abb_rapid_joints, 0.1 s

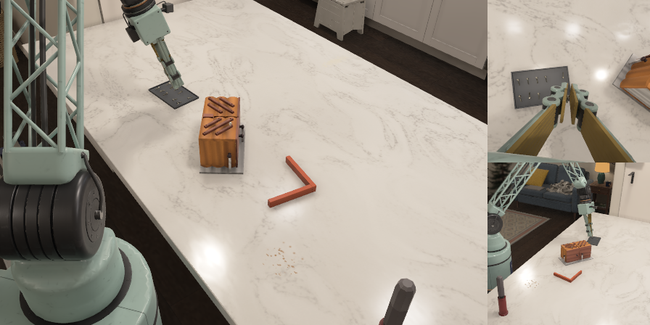R joints -15 36 111 -32 34 -90, 761 100 90, 14 -27 -95, -74 -66 8, 6. Torso joints 11. Base. Camera -384 -426 822, 73 20 -65, 26 -97 0
MoveAbsJ [-15.4,35.8,110.9,-32.4,34.3,-90.1], vmax, fine, tool0;
g_MoveTo 6.2;
Set_torso [11.5];
Set_base [0.0,0.0,0.0];

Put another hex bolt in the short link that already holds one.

MoveAbsJ [-18.8,34.8,112.3,-43.0,44.2,-72.2], vmax, fine, tool0;
g_MoveTo 5.0;
Set_base [-0.2,-0.1,0.0];
